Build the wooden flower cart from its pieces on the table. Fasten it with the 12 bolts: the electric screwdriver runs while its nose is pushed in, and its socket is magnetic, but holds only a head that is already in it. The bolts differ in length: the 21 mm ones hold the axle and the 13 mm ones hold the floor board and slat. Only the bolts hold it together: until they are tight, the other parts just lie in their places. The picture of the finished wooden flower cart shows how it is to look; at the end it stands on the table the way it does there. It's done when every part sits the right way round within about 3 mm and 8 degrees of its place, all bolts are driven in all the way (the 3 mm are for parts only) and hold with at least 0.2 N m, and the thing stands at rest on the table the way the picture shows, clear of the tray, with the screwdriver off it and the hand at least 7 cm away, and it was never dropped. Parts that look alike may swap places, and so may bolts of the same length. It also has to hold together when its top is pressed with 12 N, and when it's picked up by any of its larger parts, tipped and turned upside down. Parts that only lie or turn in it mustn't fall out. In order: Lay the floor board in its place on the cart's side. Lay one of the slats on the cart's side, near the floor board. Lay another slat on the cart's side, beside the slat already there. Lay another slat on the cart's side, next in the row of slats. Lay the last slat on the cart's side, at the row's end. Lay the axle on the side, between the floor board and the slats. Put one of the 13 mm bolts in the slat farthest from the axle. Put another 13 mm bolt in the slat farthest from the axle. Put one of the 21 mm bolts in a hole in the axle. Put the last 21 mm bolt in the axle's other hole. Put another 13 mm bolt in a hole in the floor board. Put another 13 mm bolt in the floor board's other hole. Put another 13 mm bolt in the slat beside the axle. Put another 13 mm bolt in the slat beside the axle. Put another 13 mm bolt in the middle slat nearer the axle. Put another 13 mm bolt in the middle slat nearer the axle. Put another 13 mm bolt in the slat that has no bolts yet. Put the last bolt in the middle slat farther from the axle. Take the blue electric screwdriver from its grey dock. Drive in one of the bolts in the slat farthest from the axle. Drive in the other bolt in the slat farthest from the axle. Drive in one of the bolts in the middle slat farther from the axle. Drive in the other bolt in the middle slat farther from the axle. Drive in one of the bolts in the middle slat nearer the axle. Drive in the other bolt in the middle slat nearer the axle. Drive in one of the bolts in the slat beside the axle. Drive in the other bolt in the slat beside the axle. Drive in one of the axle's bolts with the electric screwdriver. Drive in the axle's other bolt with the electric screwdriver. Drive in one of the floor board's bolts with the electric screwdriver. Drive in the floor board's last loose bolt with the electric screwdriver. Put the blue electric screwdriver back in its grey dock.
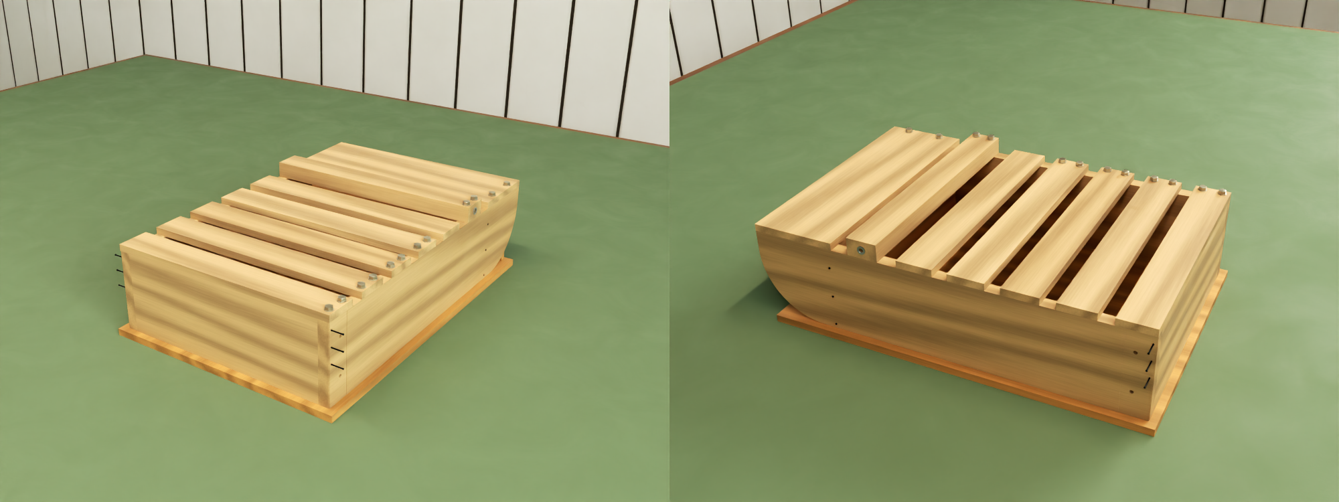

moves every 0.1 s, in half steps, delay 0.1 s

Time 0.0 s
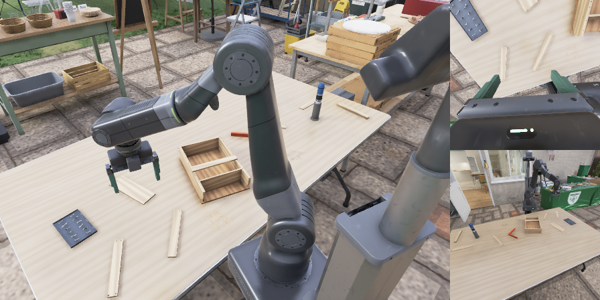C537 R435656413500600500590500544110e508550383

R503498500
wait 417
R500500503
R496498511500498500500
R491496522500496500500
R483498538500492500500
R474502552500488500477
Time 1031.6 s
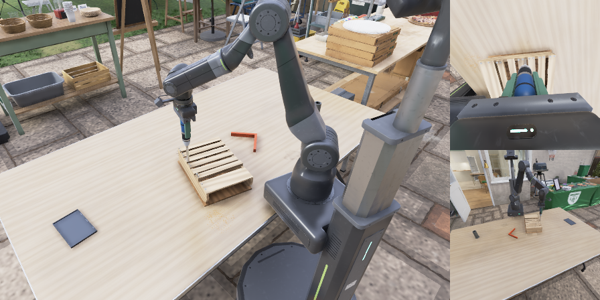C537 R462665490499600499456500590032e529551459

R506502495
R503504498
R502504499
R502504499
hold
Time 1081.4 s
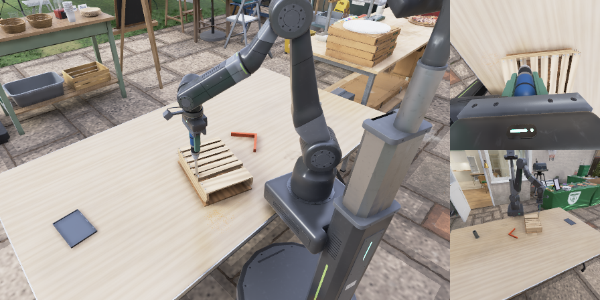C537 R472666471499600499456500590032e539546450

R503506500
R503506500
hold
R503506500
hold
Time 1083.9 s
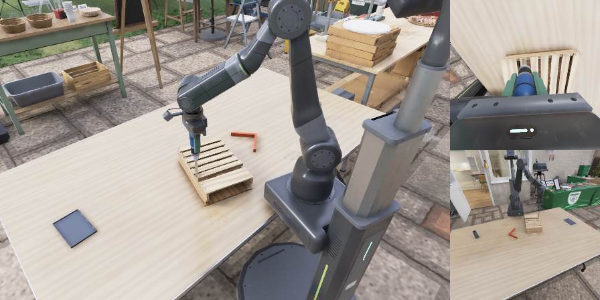C537 R472667471499600499456500590032e538547450

hold
hold
hold
hold
R503506500
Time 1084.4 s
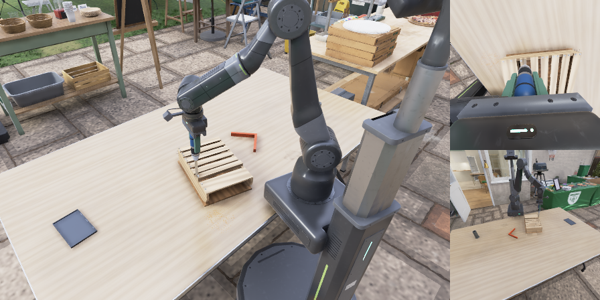C537 R472667471499600499456500590032e538547450

hold
R503508500
hold
R503506500500502500500
hold
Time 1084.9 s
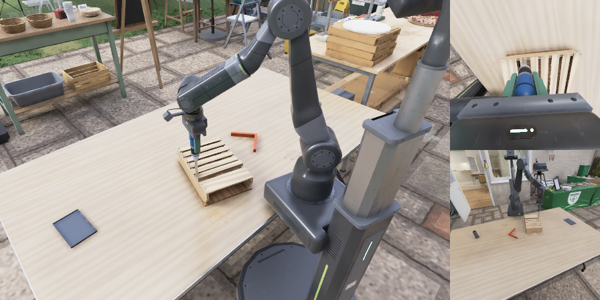C537 R472667471499600499456500590032e538547450

hold
hold
hold
hold
R503508500
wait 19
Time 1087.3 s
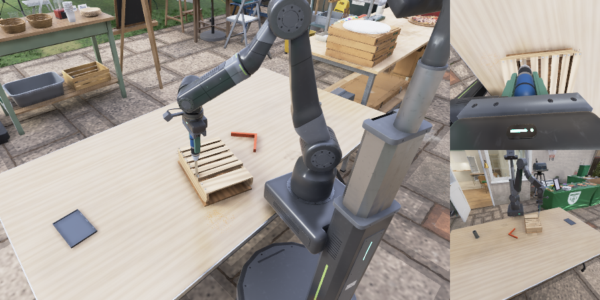C537 R472667471499600499456500590032e538547450

hold
hold
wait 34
R502502499
R502496499
R502490499
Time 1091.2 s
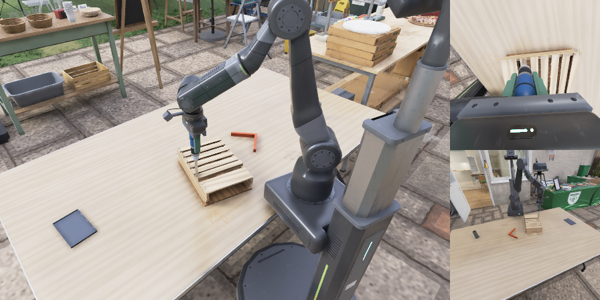C537 R472667471499600500456500590032e538547450

R503486500
R503486500
hold
hold
hold
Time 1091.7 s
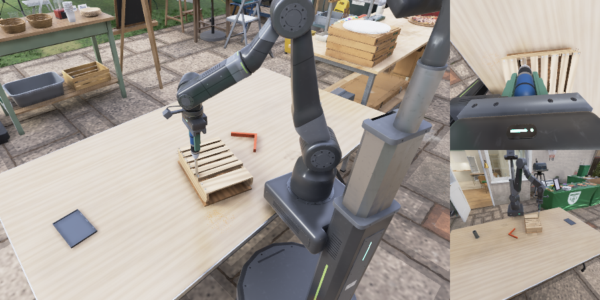C537 R472665471499600499456500590032e540546450

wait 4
R503494500
R503490498
R506488491
R511490484
R512494486
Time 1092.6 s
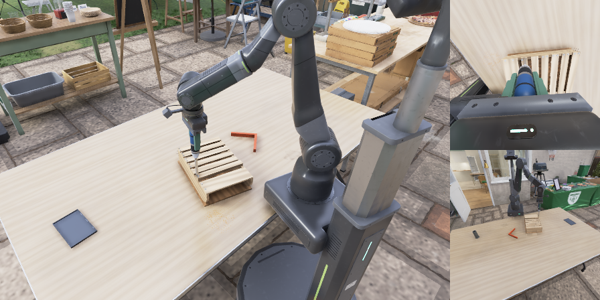C537 R473663469499600499456500590032e541546450

R508500491
R505504496
R503506498
R503504500
hold
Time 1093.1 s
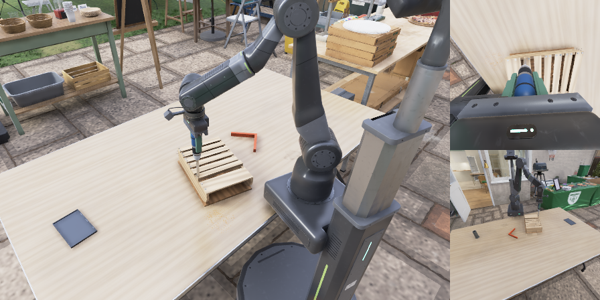C537 R474664467499600499456500590032e542545449

R501502502
R501502502
hold
hold
hold
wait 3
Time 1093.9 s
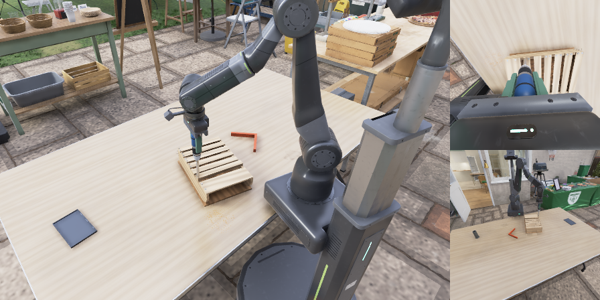C537 R474665468499600499456500590032e542545449

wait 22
R503502500
R503504500
R503506500
hold
R503506500
hold
hold
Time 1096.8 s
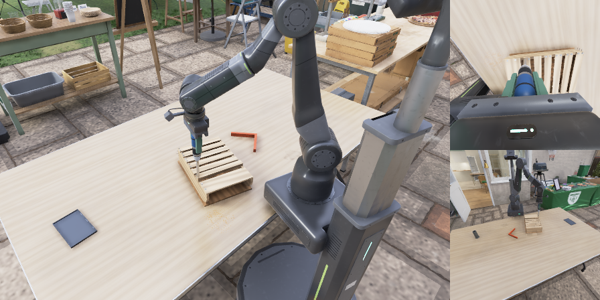C537 R474665468499600499456500590032e541546449

R503506500
hold
hold
R503506500
hold
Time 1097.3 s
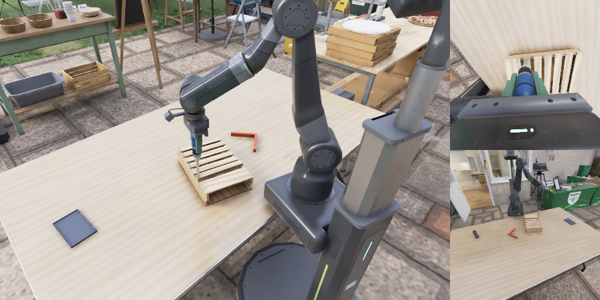C537 R474665468499600499456500590032e541546449

R503506500
hold
R503506500
R503508500
hold
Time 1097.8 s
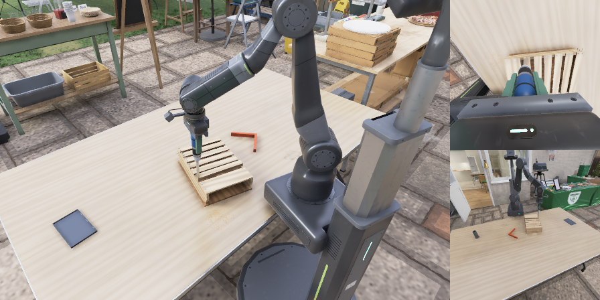C537 R474666468499600499456500590032e541546449

hold
hold
hold
hold
R503508500
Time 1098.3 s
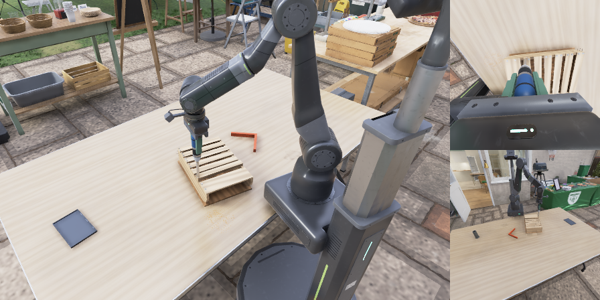C537 R474666468499600499456500590032e541546449

hold
hold
hold
hold
hold
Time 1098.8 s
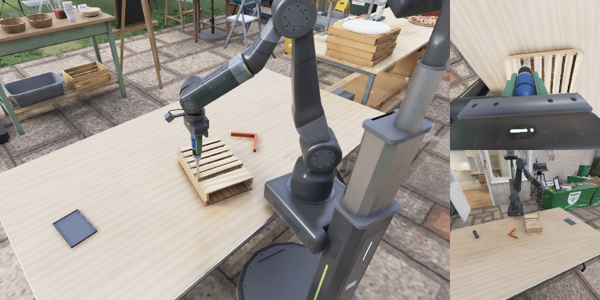C537 R474666468499600499456500590032e541546449

R503508500
hold
hold
hold
hold
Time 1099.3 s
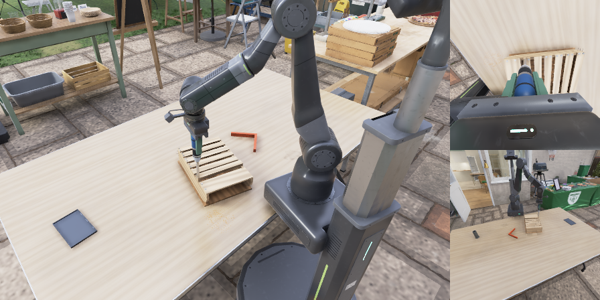C537 R474666468499600499456500590032e541546449

hold
R503508500
hold
hold
hold
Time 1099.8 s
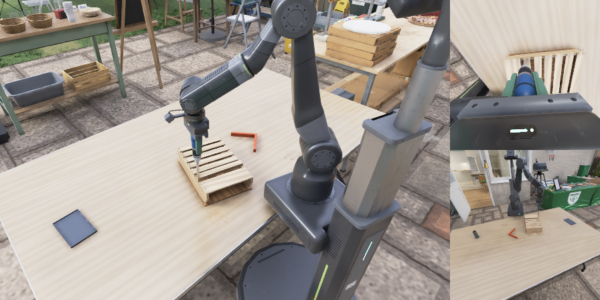C537 R474667468499600499456500590032e540546449

hold
R503508500
hold
hold
hold
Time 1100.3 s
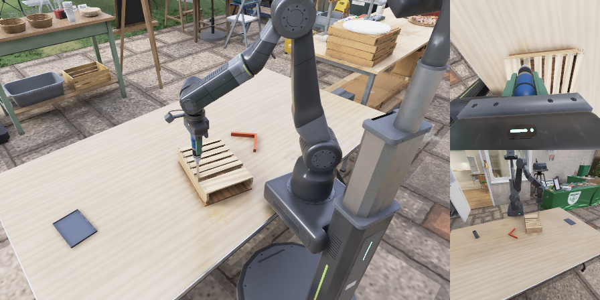C537 R474667468499600499456500590032e540546449

hold
R503508500
hold
hold
hold
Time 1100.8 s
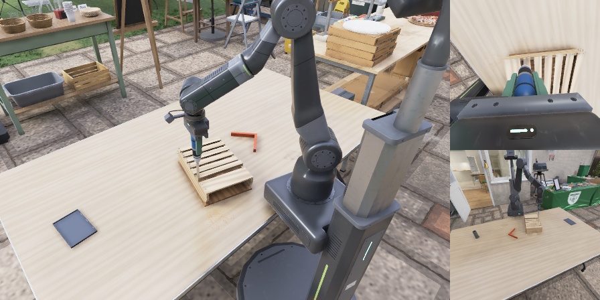C537 R474667468499600499456500590032e540546449

hold
R503508500
hold
hold
hold
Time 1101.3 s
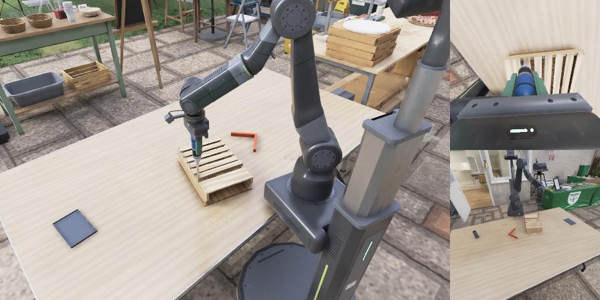C537 R474667468499600499456500590032e540546449

hold
R503508500
hold
hold
hold
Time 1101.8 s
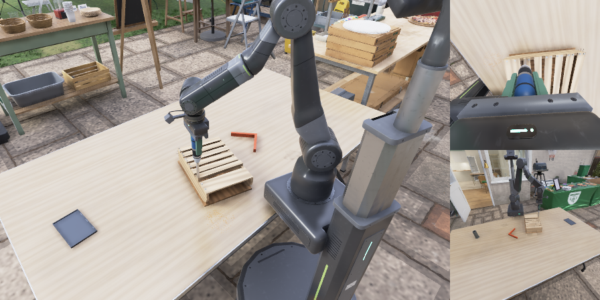C537 R474667468499600499456500590032e540546449

hold
hold
hold
hold
R503508500
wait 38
